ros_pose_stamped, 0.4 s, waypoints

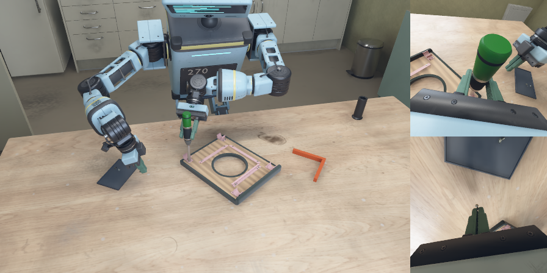R 571 -334 66, -7 29 -96, -99 7 9, 2. L 522 -161 156, 76 -35 -55, -42 -91 -1, 31. Base. Camera 1480 -264 876, -79 14 -60, 18 98 -1
right_pose: {position: {x: 0.5709, y: -0.3344, z: 0.0659}, orientation: {x: -0.670, y: 0.727, z: 0.130, w: 0.074}}
right_gripper: {position: 0.0016}
left_pose: {position: {x: 0.5217, y: -0.1615, z: 0.1559}, orientation: {x: 0.860, y: -0.190, z: 0.463, w: 0.099}}
left_gripper: {position: 0.0309}
base: {forward: 0.0000, left: 0.0000, turn_left: 0.000}

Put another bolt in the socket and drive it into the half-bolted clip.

right_pose: {position: {x: 0.5832, y: -0.2869, z: 0.0670}, orientation: {x: -0.415, y: 0.886, z: 0.203, w: 0.044}}
right_gripper: {position: 0.0002}
left_pose: {position: {x: 0.5223, y: -0.1616, z: 0.1562}, orientation: {x: 0.861, y: -0.190, z: 0.461, w: 0.099}}
left_gripper: {position: 0.0000}
base: {forward: 0.0000, left: -0.0001, turn_left: 0.000}
